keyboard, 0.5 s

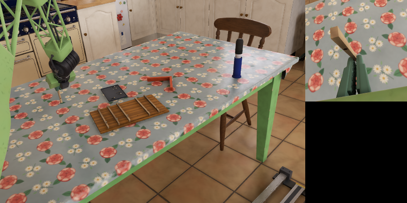R -475 537 1102, -45 73 52, 76 0 66, 4. Base. Camera 633, -4 50 87, 100 7 0

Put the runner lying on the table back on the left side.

> d45 r4 s14 k10 e2 l6 x4
